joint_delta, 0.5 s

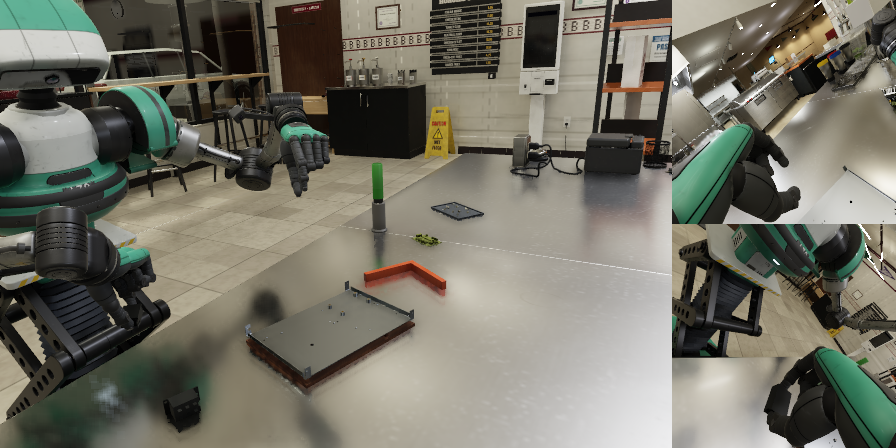R joints 79 50 -69 92 128 -91 -95, 434 -131 148, -6 26 -96, -68 69 23, 16, tips 16 25 124, 16 68 125, 7 45 63, -10 43 56, -22 42 51. L joints 42 52 -12 119 74 -63 3, 540 176 272, 29 -32 -90, -74 53 -42, 15, tips 16 -26 124, 16 -68 125, 7 -43 73, -10 -40 65, -21 -40 59. Torso joints 205. Base. Camera 1054 -491 484, -52 79 -32, 84 54 -6

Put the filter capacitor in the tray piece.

R512429512407544683767485t501515496i501485496m500500501r500500500l501499501 L479352422382583660125501t499501500i499499500m500500501r500500500l500500500 T501 B500500500
